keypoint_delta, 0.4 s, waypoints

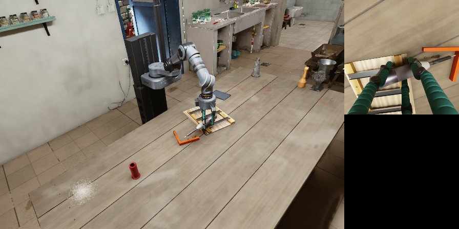R 137 821 1017, 0 100 -1, -51 -1 -86, 52. Base. Camera 1657, -6 58 81, 99 10 0

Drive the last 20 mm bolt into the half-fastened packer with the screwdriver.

R471425518521479524569499591
